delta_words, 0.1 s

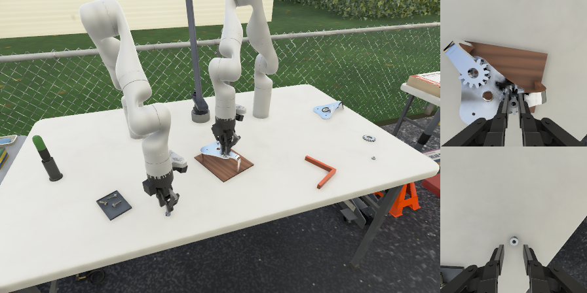R -179 623 567, 0 100 0, 74 0 -67, 32. L 19 578 819, 2 100 1, 74 0 -67, 15. Camera 679, 0 58 82, 100 0 0

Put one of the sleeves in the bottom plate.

R right 0 L right 0 tipaway 0 open 15
